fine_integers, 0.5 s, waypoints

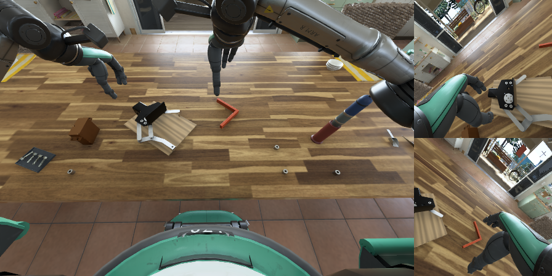R 487 -30 278, 0 0 -100, 100 0 0, 96, tips 15 -12 123, 21 106 124, 4 106 125, -13 107 122, -28 104 102. L 507 273 232, -1 1 -100, -100 2 1, 52, tips 15 -13 125, 24 -80 126, 6 -81 125, -10 -40 62, -21 -40 57. Base. Head -1 49. Camera 137 -1 507, 54 -1 -84, -1 -100 0
48695,-2996,27793,22151,22245,71,9600,1493,-1193,12310,2112,10562,12425,394,10620,12531,-1256,10666,12164,-2816,10434,10224,50670,27330,23217,21972,-22447,-129,5195,1513,-1348,12457,2354,-8011,12564,639,-8075,12531,-964,-3999,6240,-2138,-3972,5666,0,0,0,-129,8536

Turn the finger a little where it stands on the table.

48687,-3000,27790,22155,22253,80,9600,1493,-1193,12310,2112,10562,12425,393,10620,12531,-1256,10666,12164,-2816,10434,10224,53673,20671,15366,21959,-22570,-37,6376,1530,-706,12457,2332,-8644,12586,658,-8636,12538,-962,-3993,6515,-2142,-3970,5897,-1,-2,0,-129,8536
